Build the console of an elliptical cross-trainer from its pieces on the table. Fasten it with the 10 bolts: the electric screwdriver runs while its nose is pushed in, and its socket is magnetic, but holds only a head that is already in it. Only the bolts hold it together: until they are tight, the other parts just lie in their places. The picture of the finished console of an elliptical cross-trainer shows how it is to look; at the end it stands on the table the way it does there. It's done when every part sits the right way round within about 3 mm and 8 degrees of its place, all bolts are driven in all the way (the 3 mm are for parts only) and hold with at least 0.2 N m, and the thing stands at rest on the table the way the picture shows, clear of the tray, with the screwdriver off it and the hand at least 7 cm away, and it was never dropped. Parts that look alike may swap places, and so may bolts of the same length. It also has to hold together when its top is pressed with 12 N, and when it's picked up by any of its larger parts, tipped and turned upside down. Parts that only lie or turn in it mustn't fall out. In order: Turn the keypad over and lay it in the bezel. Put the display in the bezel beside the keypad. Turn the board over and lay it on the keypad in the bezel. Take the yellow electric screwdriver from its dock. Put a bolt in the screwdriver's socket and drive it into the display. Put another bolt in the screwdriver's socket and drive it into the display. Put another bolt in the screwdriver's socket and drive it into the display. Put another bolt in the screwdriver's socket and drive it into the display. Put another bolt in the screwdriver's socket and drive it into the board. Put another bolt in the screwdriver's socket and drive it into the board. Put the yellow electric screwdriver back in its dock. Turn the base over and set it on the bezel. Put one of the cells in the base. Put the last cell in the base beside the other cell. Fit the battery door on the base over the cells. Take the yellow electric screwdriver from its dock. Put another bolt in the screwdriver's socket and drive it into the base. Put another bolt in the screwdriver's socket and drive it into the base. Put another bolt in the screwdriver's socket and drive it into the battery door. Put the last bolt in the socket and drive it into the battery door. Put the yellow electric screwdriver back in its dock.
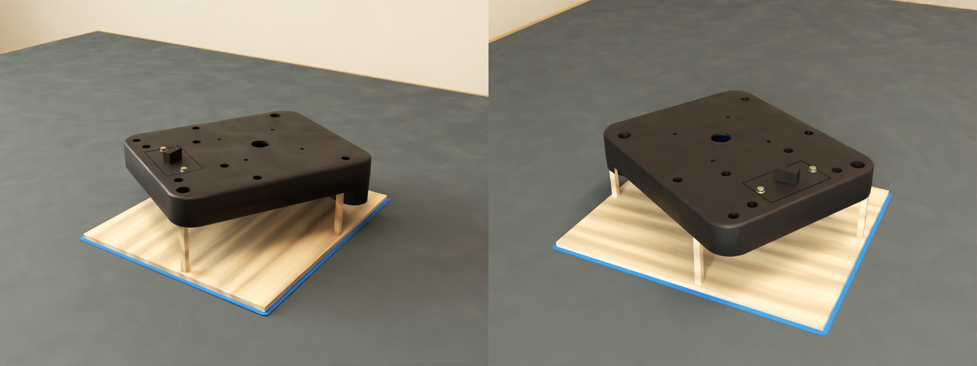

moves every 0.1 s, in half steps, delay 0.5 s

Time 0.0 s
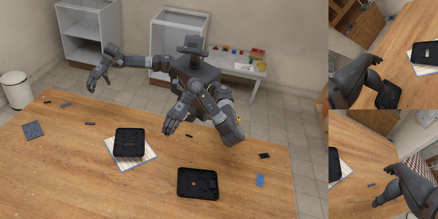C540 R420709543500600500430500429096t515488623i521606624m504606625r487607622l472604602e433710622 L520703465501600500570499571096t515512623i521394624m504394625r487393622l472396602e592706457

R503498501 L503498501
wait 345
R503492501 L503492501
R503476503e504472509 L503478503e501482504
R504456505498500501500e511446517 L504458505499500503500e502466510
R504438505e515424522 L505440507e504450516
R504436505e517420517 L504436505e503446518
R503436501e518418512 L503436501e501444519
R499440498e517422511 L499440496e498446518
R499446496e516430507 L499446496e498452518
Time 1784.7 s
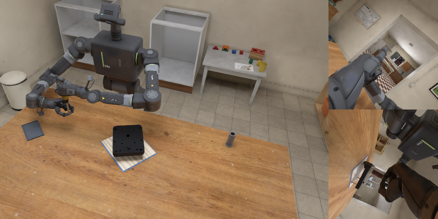C540 R379741517575519437564500577000t520540607i519552608m506545563r490543556l478542551e321737602 L368688529434491574573517567000t565405579i521466565m506470559r489473554l471457571e495701509

R502498501500494500500
R502498501498490501500
R503496503498488501500
R503494503500490500500
R502494506500496500500
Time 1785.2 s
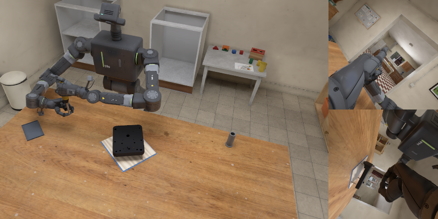C540 R379741517575519437564500577000t520540607i519552608m506545563r490543556l478542551e321737602 L368688529434491574573517567000t565405579i521466565m506470559r489473554l471457571e495701509

R501496504500506500500
R501496504501516502500
R501496502501522502500 L502498501
R500494500500520500500t500517488
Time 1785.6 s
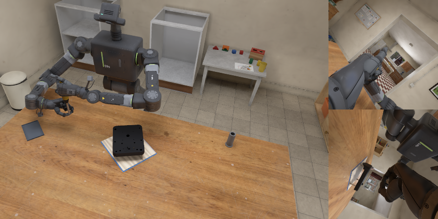C540 R379741517579519442559500580000t520540607i519552608m506545563r490543556l478542551e322737599 L368688529434491574573517567000t565405579i521466565m506470559r489473554l471457571e495701509

R502496499500516500500
R504496499500504500500
R504498499500494500500e499494488
R504496499500488500500
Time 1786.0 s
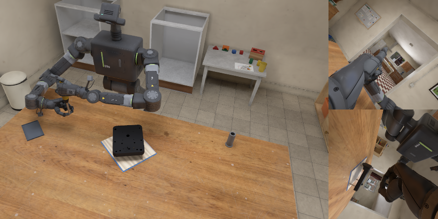C540 R379741517576519438563500577000t520540607i519552608m506545563r490543556l478542551e321737603 L368688529434491574573517567000t565405579i521466565m506470559r489473554l471457571e495701509

R502496501500488500500
R503498503
R503500503500496500500
hold
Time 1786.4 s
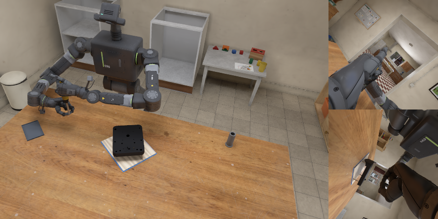C540 R378740517571519432569500572000t520540607i519552608m506545563r490543556l478542551e321737605 L368688529434491574573518567000t565405579i521466565m506470559r489473554l471457571e495701509

hold
hold
hold
hold
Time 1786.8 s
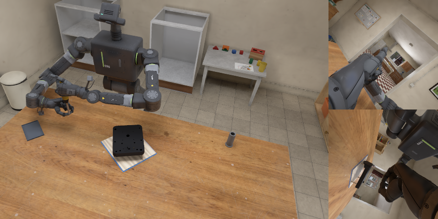C540 R379740517575519437564500577000t520540607i519552608m506545563r490543556l478542551e321737602 L368688529434491574573517567000t565405579i521466565m506470559r489473554l471457571e495701509

hold
hold
R501498502
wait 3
Rt499517487i503485489
hold
hold
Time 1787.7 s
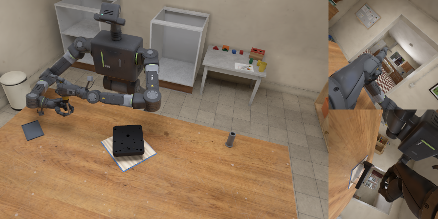C540 R378741517575519437564500577000t520540607i519552608m506545563r490543556l478542551e321737602 L368688529434491574572517567000t565405579i521466565m506470559r489473554l471457571e495701509

hold
hold
hold
R502498501500494500500
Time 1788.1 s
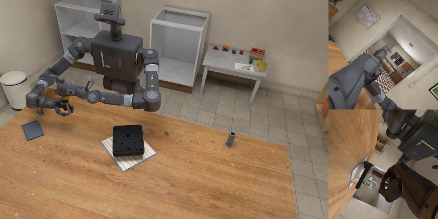C540 R378741517575519437564500577000t519540607i519552608m506545563r490543556l478542551e321737602 L368688529434491574572517567000t565405579i521466565m506470559r489473554l471457571e495702509

R502496501500486500500
R500494500500482500500
R500494500500484500500
R500494500498496501500
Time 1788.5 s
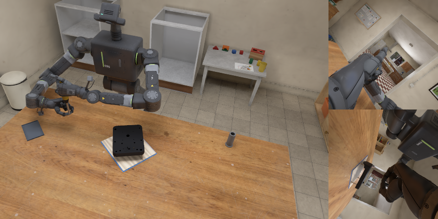C540 R378741517575519437564500577000t518540607i519552608m506545563r490543556l478542551e321737602 L368688529434491574572517567000t565405579i521466565m506470559r489473554l471457571e495702509

R503496503498508501500
R503496503501522502500
R506496505501530502500
R505496503500530500500
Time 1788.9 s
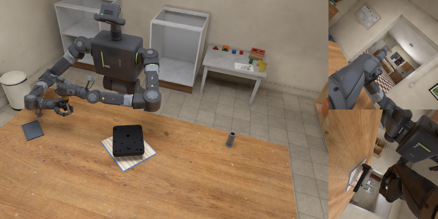C540 R378741517581519445556499583000t518540607i519552609m506545563r490543556l478542551e322736598 L368688529434491574572517567000t565405579i521466565m506470559r489473554l471457571e495701509

R505498503500522500500
R502498501500506500500e494498508 L502498501498500501500
R502498499500492500500
R500496500500484500500
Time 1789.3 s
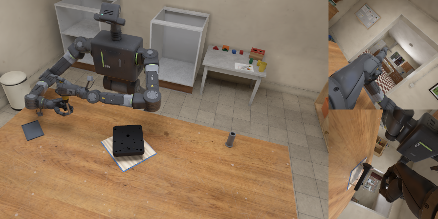C540 R378741517574520436565500576000t518540607i519552609m506545563r490543556l478542551e321737603 L368688529434491574573517567000t565405579i521466565m506470559r489473554l471457571e495701509

R501496502500482500500t502516487
hold
R502498501
hold
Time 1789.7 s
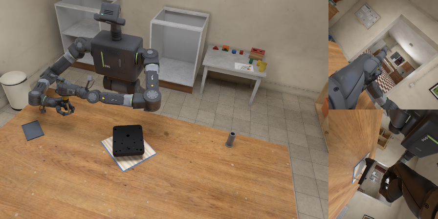C540 R378741517570519431570500571000t518540607i519552608m506545563r490543556l478542551e320737606 L368688529434491574572517567000t565405579i521466565m506470559r489473554l471457571e495702509

R502498501
hold
hold
hold
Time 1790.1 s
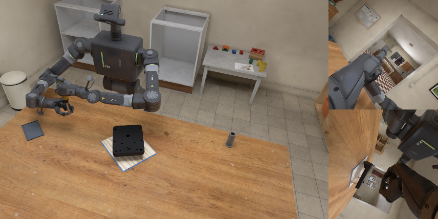C540 R378741517575519437564500577000t518540607i519552608m506545563r490543556l478542551e321737602 L368688529434491574572517567000t565405579i521466565m506470559r489473554l471457571e494702509

hold
R501498504498496501500
R501496504498490501500
R499496504500484500500
R501494502500480500500
R500496500500482500500 Lr500498496
R501494498
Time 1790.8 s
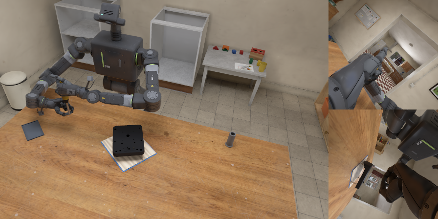C540 R378741517576519437564500577000t518540606i519552608m506545563r490543556l478542551e321737602 L368688529434491574572517567000t565405579i521466565m506470559r489473554l471457571e494702509

R501496498501502502500
R502496499501512502500
R504496501500522500500
R507496502500528500500e489502547
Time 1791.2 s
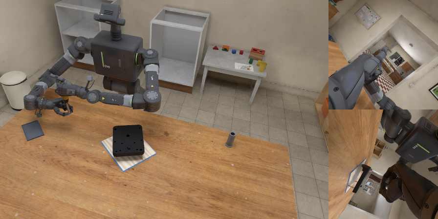C540 R378741517582519446555500584000t518540606i519552608m506545563r490543556l478542551e322736597 L368688529434490574572517567000t565405579i521466565m506470559r489473554l471457571e494702509

R505496503500530500500
R506496505500526500500
R506498505500520500500
R506496505
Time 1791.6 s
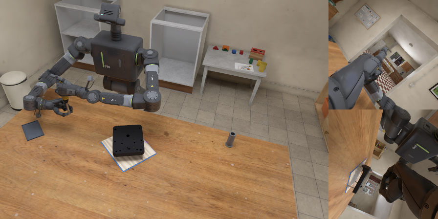C540 R378741517579519442559500581000t518540606i519552608m506545563r490543556l478542551e322737599 L368688529434491574572518567000t565405579i521466565m506470559r489473554l471457571e494702509

R504496505498498501500
R501496504498488501500
R499496502500482500500
R498496501500480500500
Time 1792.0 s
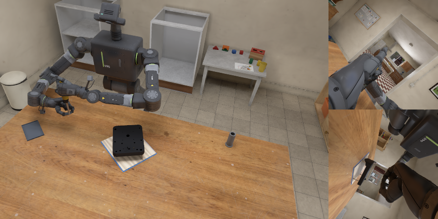C540 R378741517568519429572500569000t518540606i519552608m506545563r490543556l478542551e320737608 L368688530434491574573518567000t565405579i521466565m506470559r489473554l471457571e494701509

R500496500501486502500t502517488
R502496499
R502496501501498502500
hold
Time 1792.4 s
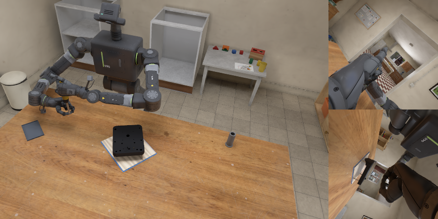C540 R378740517571519432569500573000t518540606i519552608m506545563r490543556l478542551e320737606 L368688529434491574572517567000t565405579i521466565m506470559r489473554l471457571e494701509

hold
hold
hold
hold
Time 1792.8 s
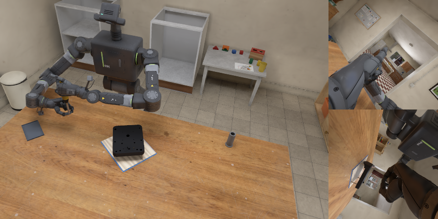C540 R378740517575519437564500577000t518540606i519552608m506545563r490543556l478542551e321737602 L368688529434491574572517567000t565405579i521466565m506470559r489473554l471457571e494701509

hold
R498498501500494500500
R496498501500488500500
R498496499500480500500
R499496498500476500500
R501496498500478500500
R503496497501484502500
R504496501501494502500
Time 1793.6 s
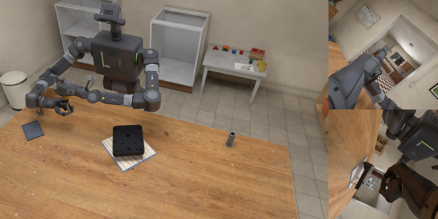C540 R378741517578519440561500579000t518540606i519552608m506545563r490543556l478542551e321737601 L368688530434491574572518567000t565405579i521466564m506470559r489473554l471457571e494702509

R506496500500504500500e493498506
R507498502500516500500
R507496504500524500500
R506496507499530502500
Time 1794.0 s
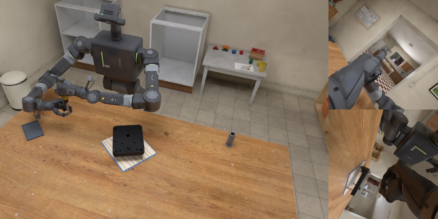C540 R378741517585519451550500587000t518540606i519552608m506545563r490543556l478542551e323736593 L368688529434491574572518567000t565405579i521466564m506470559r489473554l471457571e494702509

R506496507498532501500
R504496507500532500500
R504496505500530500500
R502496506500524500500
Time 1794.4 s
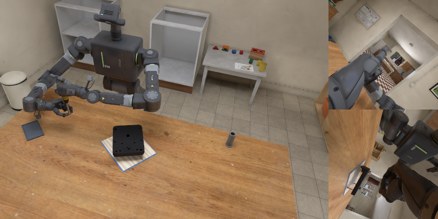C540 R379741516581519445557500582000t518540606i519552608m506545563r490543556l478542551e322736597 L368688529434491574572518567000t565405579i521466564m506470559r489473554l471457571e495701509

R502496506500516500500
R499496504500504500500
R499496502500494500500
R498496501500484500500
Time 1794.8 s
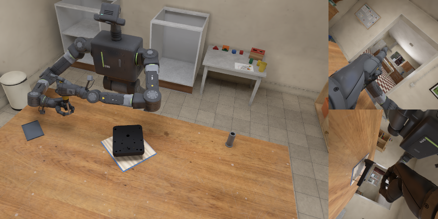C540 R379740517568519429572500569000t518540607i519552608m506545563r490543556l478542551e320737608 L368688530434491574573517567000t565405579i521466564m506470559r489473554l471457571e495701509

R498496499500478500500e501492462
R499496498500476500500
R502496499498480501500
R504496501501488502500 L504498501
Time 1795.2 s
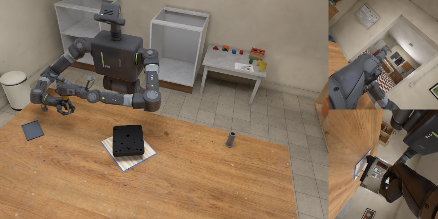C540 R378740517564519426576500565000t518540607i519552608m506545563r490543556l478542551e319738611 L368688530434491574573517567000t565405579i521466564m506470559r489473554l471457571e494702509

R504496501501494502500
R504498501
hold
hold
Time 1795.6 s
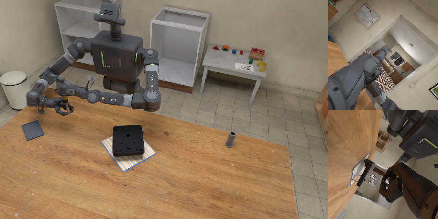C540 R378741517574519435566500575000t518540606i519552608m506545563r490543556l478542551e320737604 L368688529434491574572518567000t565405579i521466564m506470559r489473554l471457571e494702509

hold
hold
hold
hold
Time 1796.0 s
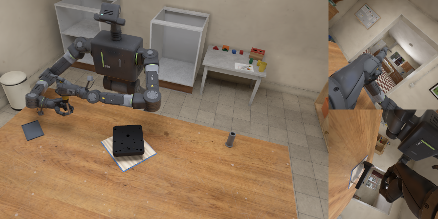C540 R378741517576519437564500577000t518540606i519552608m506545563r490543556l478542551e321737602 L368688529434491574572517567000t565405579i521466564m506470559r489473554l471457571e495701509

R501504502
R501512502
R501520502
R501522502
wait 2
R504500501
hold
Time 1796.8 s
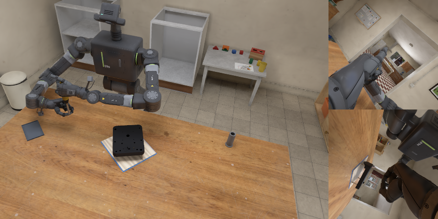C540 R378743517576519437564500577000t517540606i519552608m506545563r490543556l478542551e321737602 L368688529434490574572518567000t565405579i521466564m506470559r489473554l471457571e495702509

hold
hold
hold
hold
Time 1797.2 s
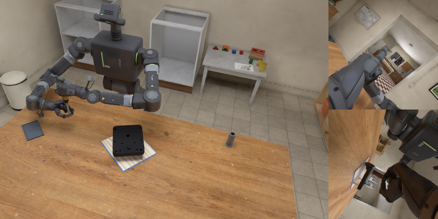C540 R378744517576520437564500577000t517540606i519552608m506545563r490543556l478542551e322738602 L368688529434491574572518567000t565405579i521466564m506470559r489473554l471457571e494702509

Rt503517488
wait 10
R502496501
R503490503
R503486503
R503484503
R503484503t504517488
R505488503
R504490501
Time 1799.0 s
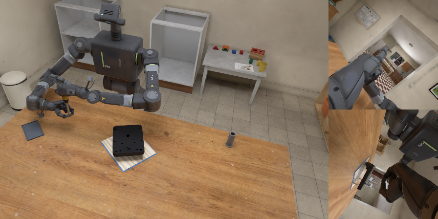C540 R378744517575520437564500577000t517540606i519552608m506545563r490543556l478542551e322738602 L368688529434491574572518567000t565405579i521466564m506470559r489473554l471457571e494702509

hold
R502494501
R502494501
R502492501
